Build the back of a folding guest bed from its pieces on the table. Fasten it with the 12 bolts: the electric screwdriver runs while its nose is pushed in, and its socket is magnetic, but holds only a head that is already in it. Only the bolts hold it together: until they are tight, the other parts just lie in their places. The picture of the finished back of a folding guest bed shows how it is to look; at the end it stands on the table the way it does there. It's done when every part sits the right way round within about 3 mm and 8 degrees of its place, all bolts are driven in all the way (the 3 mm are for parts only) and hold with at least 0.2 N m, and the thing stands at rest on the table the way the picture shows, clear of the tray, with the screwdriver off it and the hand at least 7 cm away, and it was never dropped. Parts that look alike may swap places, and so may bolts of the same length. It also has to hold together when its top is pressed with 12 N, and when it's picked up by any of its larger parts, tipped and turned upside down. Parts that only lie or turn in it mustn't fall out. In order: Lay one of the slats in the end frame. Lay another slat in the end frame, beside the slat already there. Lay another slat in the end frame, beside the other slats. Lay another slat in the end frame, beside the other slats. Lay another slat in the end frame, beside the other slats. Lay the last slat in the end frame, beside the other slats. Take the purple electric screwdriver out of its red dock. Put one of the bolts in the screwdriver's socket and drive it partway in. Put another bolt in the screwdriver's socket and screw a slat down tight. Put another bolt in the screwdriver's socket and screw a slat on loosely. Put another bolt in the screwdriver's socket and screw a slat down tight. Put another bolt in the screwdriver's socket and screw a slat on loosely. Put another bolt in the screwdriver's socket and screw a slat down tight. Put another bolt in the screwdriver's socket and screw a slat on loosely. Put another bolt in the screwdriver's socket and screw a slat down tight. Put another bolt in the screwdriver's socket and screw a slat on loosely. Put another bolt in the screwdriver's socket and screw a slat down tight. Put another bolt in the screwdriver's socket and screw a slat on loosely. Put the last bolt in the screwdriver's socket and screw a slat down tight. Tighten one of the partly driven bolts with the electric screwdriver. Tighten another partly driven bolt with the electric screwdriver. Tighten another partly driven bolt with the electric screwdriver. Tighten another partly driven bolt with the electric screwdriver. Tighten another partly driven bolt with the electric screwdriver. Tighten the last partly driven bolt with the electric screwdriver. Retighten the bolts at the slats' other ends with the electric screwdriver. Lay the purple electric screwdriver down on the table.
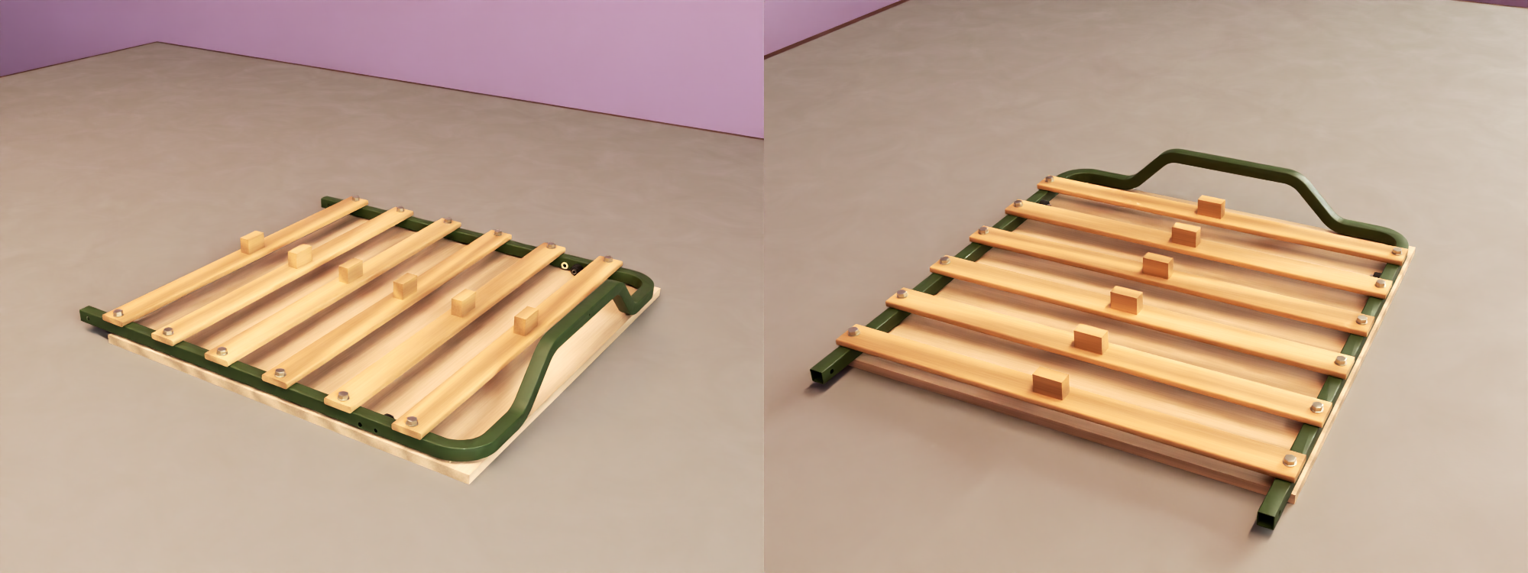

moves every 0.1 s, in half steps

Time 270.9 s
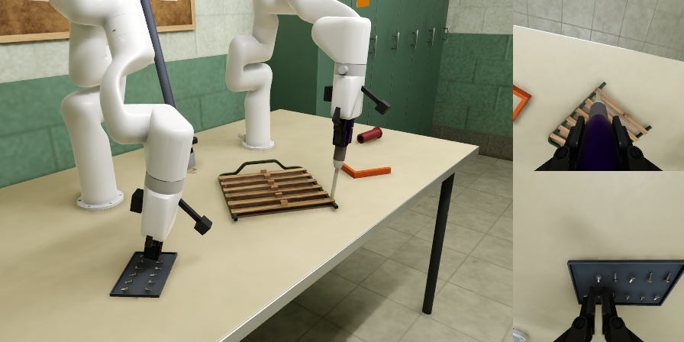C522 R442622442475597506491504400008e412495505 L554583509491599492447488416036e516499609

R501516502500502500500 L555512513491500537500
R501514502500502500500 L555516513490500536500
R501512502 L550516512492500532500
R498508501 L539510508494500525500
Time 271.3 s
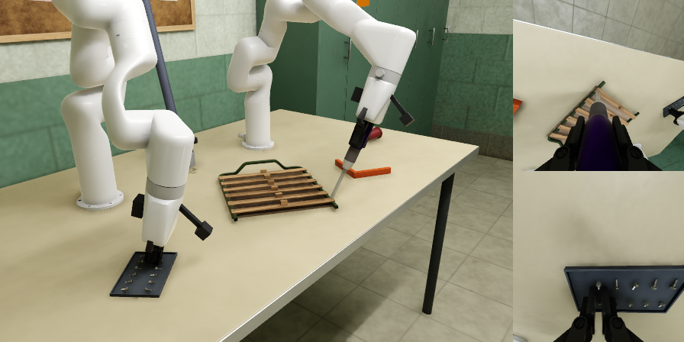C522 R442624443475597506490504401008e414496504 L565586511465593486452469418036e527504606

R498506501500500500492 L528502506495500516500
L514490505498500507500
L502478503500500503500
L498478504
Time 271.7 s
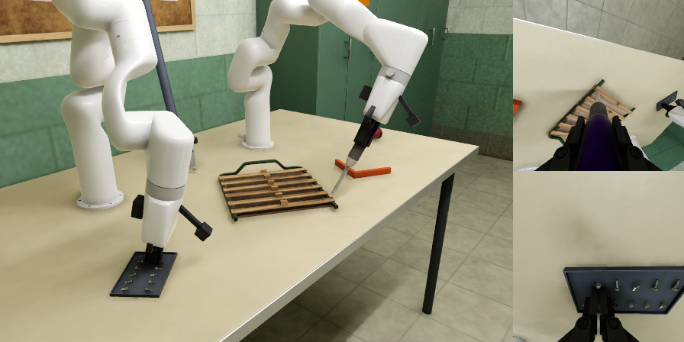C522 R442625442475597506490504401002e414496504 L567585512460590485454466418036e531507606

L501484507
L499490506
hold
hold
hold
